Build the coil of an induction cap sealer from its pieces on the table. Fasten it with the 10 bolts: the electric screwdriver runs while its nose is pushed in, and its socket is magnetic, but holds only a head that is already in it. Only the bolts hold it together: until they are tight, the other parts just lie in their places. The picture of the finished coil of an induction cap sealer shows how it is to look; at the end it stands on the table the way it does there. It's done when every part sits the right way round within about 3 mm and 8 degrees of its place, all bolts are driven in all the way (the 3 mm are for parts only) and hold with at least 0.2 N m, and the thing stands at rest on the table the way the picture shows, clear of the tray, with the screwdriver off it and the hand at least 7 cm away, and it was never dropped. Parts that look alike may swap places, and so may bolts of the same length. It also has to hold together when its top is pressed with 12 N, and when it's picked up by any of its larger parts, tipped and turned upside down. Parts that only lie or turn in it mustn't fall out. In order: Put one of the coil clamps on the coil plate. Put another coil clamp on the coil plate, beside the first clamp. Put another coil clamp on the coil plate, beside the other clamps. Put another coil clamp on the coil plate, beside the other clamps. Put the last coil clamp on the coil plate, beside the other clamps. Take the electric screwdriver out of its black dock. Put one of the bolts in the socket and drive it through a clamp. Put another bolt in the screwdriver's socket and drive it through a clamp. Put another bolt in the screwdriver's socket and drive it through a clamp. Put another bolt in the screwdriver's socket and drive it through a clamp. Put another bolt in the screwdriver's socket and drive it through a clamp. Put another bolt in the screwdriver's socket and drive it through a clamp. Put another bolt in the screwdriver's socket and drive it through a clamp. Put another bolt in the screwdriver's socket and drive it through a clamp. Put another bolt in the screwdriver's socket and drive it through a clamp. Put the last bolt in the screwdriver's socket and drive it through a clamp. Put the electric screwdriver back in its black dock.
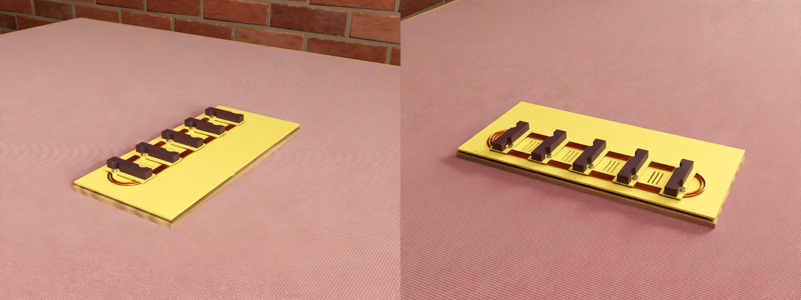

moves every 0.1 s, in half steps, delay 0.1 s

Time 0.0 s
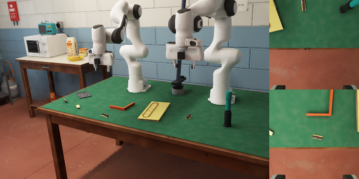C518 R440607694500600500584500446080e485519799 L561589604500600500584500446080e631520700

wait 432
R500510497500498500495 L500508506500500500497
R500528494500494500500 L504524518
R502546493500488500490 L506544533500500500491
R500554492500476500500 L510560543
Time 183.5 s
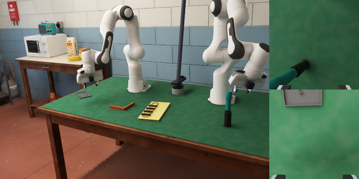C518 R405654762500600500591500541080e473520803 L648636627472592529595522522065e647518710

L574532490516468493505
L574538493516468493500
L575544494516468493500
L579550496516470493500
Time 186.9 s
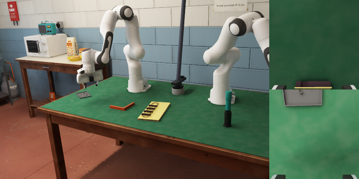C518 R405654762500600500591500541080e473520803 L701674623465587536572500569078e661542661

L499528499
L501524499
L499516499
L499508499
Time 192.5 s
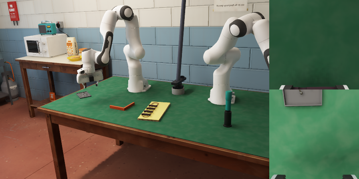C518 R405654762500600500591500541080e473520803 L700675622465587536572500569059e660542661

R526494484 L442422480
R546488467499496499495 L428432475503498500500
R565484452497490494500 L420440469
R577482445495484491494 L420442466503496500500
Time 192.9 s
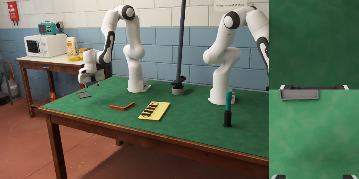C518 R410652758500600499591500542077e477519804 L689659618466587536572499570059e654533671

R586484445492478489500 L421442467503496500500
R587484447490474487496 L424442467501496499500
R582480449488470484500e539496509 L424444462501494499500
R576478449485468484500 L422446462504494499500
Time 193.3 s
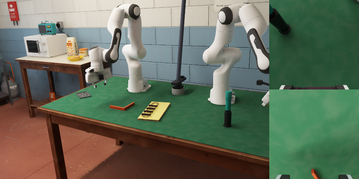C518 R427649747508600494583497555067e486518806 L672646611466587536569498572059e649527678

R569478450485468484500 L420448466504494499500
R569480450483468486494 L414450471501494499500
R569480450480470485500 L413454478501492499500
R570484449480470485500 L411456488503492497500
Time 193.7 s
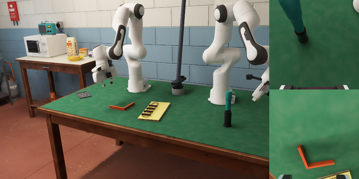C518 R443644736520597487567496574061e492517808 L655635603466587536565495575059e646525682

R570484446482470487500 L405460497504492499500
R570484446479470487494 L399464505506492500500
R570484449478470488500 L398470518511492503500
R572484450478472488500 L400474526517492509500
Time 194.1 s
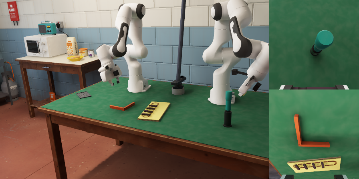C518 R459640725533592479549502587055e493517809 L634626602465586537560491579059e642523687

R573482452476472490500 L407480531524494516500
R574482453475472491494 L414484535528494520500
R574482453475472491500 L416490542532494522500
R575482451473474490497 L417496546532494522500
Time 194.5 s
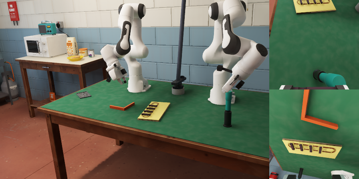C518 R474637715544585472530515594049e493517808 L614621609456576547557483580059e640523688

R573482449472474491500 L418498551532496522500
R570482449472476491497 L418500554534496520500
R567480449470476492500 L417502561534496520500
R566480450472476494497 L417506566534496520500
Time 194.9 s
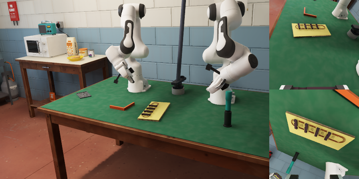C518 R490633704555576466513533594043e493518805 L596620620444556561558473577059e637524685

R570480452470478495500 L419512569532496519500
R573480452469480494497 L422518569532496519500
R575480451469480494500 L426520571532496519500
R577480448470482495496 L428520572532496519500
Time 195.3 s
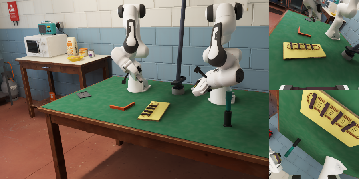C518 R506629694564566460499553585037e492518799 L578622634437531571560463571059e633526682

R585482444472484497500 L429518576531498520500
R585484444477488497497 L431518578528498518500
R579488446484492498500 L429520576525500517500
R570496452490496498500 L431520575522500515500
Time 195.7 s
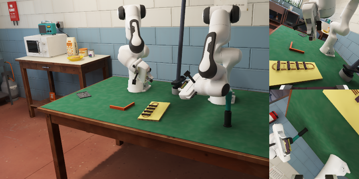C518 R521625684570557457491567573030e493520791 L564625648433509574564457563059e628529678

R562510457 L435518568517498512500
R553520463 L444516560510498507500
R540522470 L457514544
R527518479 L473510529
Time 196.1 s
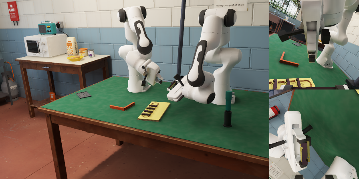C518 R536625674572553456489571569030e493524781 L549629664433492574569455557059e621532675

R512510489 L488504511
R503504497 L497502503500500500500
hold
hold
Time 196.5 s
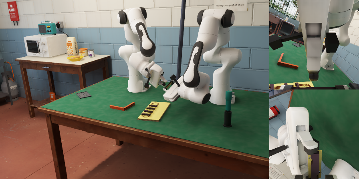C518 R541628670572553456490572569030e493526777 L544630669433491574569455557059e619533675

hold
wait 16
R501502499
R509508497
R517512495
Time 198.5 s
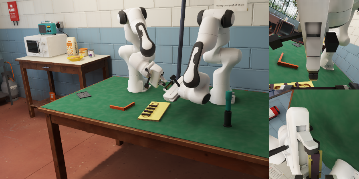C518 R541629670572553455490572569030e493526777 L544630669433491574569455556059e619533675

R519514493
R514514495499502499500
R507508496
hold
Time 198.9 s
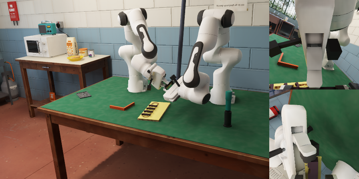C518 R544631669572553455490572569030e494528774 L544630669433491574569455556059e619533675

hold
R500500500500500500470
hold
hold
hold
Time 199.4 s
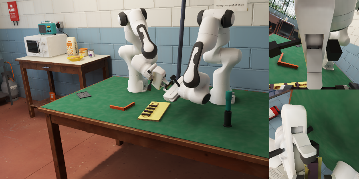C518 R545632669572552455491572569019e494528773 L544630669433491574569455556059e619533675

hold
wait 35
L501498499500500500521
hold
hold
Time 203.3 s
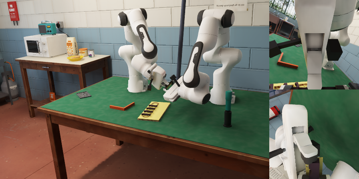C518 R545632669572552455491572569012e494528773 L544630669433491574569455556063e619533675

hold
hold
hold
L504502496
L517504481
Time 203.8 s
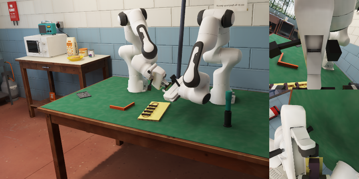C518 R545632669572552455491572569012e494528773 L544630669433491574569455556080e619533675

L532504461
L551502443
L564498433497500500496
L568492432487500498500
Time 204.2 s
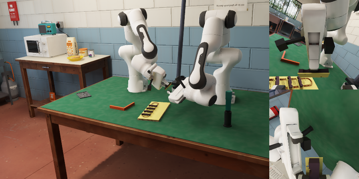C518 R545632669572552455491572569012e494528773 L553631659433491574569455557080e621534672

R497504506501500501500 L562486440476500495495
R493516521506502503500 L552484450469500494500
R488528537510504504500 L540486461465502492500
R484534544520508509500 L535488467463504491500
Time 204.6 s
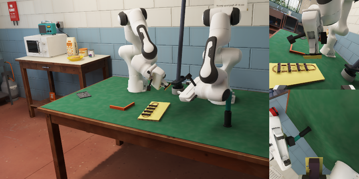C518 R544634672571555455491570571012e494527774 L565628647433507574567463564075e627531674

R479532542527512513500 L533490468463504491500
R481530541531514518500 L532490469465504492500
R484530541531514518500 L529490469465506492497
R487526538529516519500 L527492471463506491500
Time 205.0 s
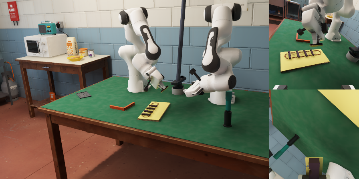C518 R540641681561569462491553584012e495526777 L573626640436530571567477571075e631526682

R487526538527518519500 L527492474463508491506
R487528538527518519500 L530490474465508489500
R485530536527518519500 L532490475466510488500
R484530535525520520500 L533488477466510488500
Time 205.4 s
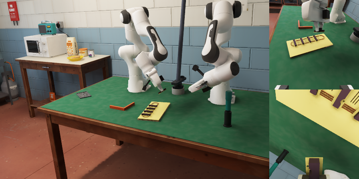C518 R536647689547584472498533594012e498525779 L580624634443552563570491571071e634522689

R485528536524520522500 L534488478468512489500
R484528538522520520500 L536490477468512489500
R484526538521520522500 L536494477466512488503
R484526538521522522500 L537494478468514487500
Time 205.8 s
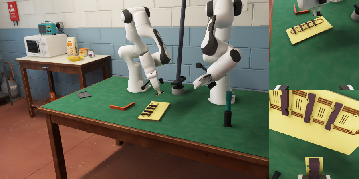C518 R533653697529594482509516598012e500525780 L587622629452570553576502565071e637520697

R484526538519522523500 L537494481469514485497
R481530538519522523500 L537494481469514485500
R481532541519522523500 L537492481469516485495
R479540548515520522500 L537492484471516484500
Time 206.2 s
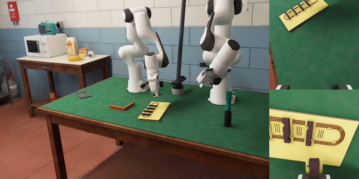C518 R529658704513599492522505598012e502525781 L594621625463584541582508557068e640518705

R481548546511514517500 L537490487471516484500
R485556534505508509500 L537490489471518484500
R491554520503502503500 L538490491472518482500
R497548511 L543490492473516481500
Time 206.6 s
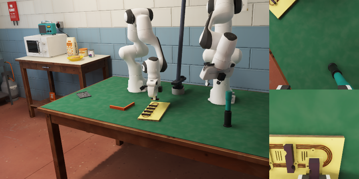C518 R525670714500600500532500595012e505527778 L604619622479595523590509542066e643517712

R500536503 L548488492473516481497
R500518500 L560486490475518480500
L565488490478516480506
L564504491485510487500
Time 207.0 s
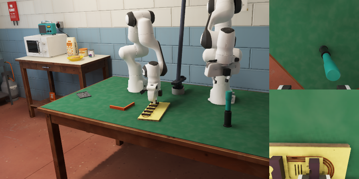C518 R525676714500600500532500595012e508531771 L616616619495600506596503529062e646517721

L551524495490506493500
L531536498
L511534500
L503520500
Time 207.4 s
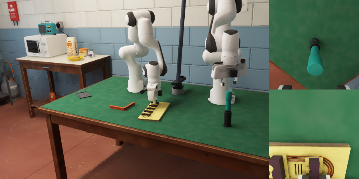C518 R525676715500600500532500595012e508531772 L624620618500600500597500525062e646518724

hold
hold
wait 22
R501504501
R501506501
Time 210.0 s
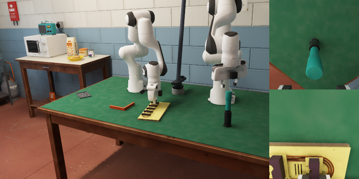C518 R525676715500600500532500595012e508531772 L625622618500600500597500525062e646517722

hold
R500502500
hold
R501502501
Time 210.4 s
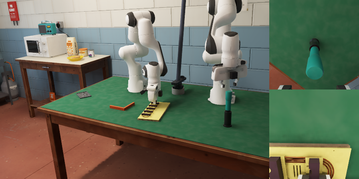C518 R525677715500600500532500595012e508531771 L625622618500600500597500525062e646517722

hold
hold
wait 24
R499500499
R499500499500502500500
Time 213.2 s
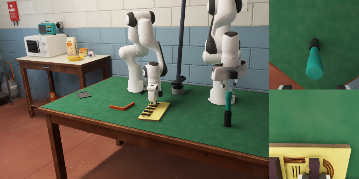C518 R525677715500600500532500595012e508531771 L625622618500600500597500525062e646517722

R500500497
hold
hold
hold
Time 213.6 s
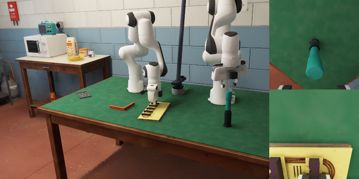C518 R525677715500600500533500595012e508532771 L625622618500600500597500525062e646517722

hold
hold
hold
hold
hold
hold
hold
hold
hold
hold
hold
hold
hold
hold
hold
hold
hold
hold
hold
hold
hold
hold
hold
R499500501
hold
R499500501
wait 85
R500500500500500500514
